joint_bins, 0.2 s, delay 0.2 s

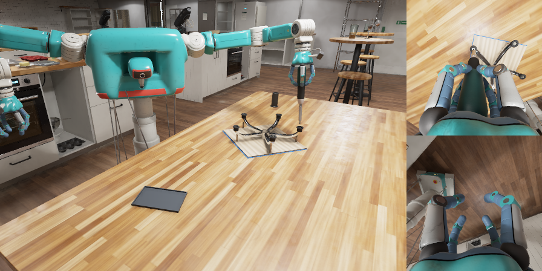R joints 58 101 -71 118 -85 69 -20, 346 -466 150, -1 0 -100, -63 -78 1, 50, tips 0 -31 123, 32 0 123, 0 32 123, -32 0 123. L joints 36 94 -26 78 -86 88 -37, 430 635 268, 18 3 -98, 82 -56 13, 23, tips 0 15 122, 14 0 122, 0 -21 122, -21 0 122. Torso joints 434. Base. Camera 1349 -53 512, -88 25 -41, 27 96 0

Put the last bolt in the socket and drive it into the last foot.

128 128 128 128 128 128 128 101 128 128 128 128 128 128 128 128 128 128 128 128 126 127 127 127 128 126 127 17 128 128 128 128 128 128 128 128 128 128 128 128 128 128 128 128
